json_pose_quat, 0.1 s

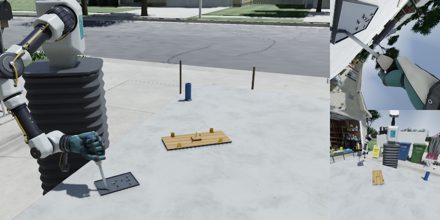R 193 -624 164, 46 -88 10, 89 46 0, 0, tips 36 63 103, 20 36 70, 6 34 70, -9 31 64, -22 30 62. Base. Camera 341 -1617 692, 7 93 -35, 100 -8 -1
{"arm": {"position": [0.193, -0.624, 0.164], "rotation": [0.635, 0.347, 0.573, -0.386], "gripper": 0.000, "thumb": [0.036, 0.063, 0.103], "index": [0.020, 0.036, 0.070], "middle": [0.006, 0.034, 0.070], "ring": [-0.009, 0.031, 0.064], "little": [-0.022, 0.030, 0.062]}, "base": [0.000, 0.000, 0.000]}

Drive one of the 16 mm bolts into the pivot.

{"arm": {"position": [0.185, -0.623, 0.165], "rotation": [0.602, 0.388, 0.551, -0.428], "thumb": [0.035, 0.065, 0.102], "index": [0.022, 0.046, 0.056], "middle": [0.005, 0.045, 0.062], "ring": [-0.011, 0.044, 0.055], "little": [-0.022, 0.039, 0.046]}}
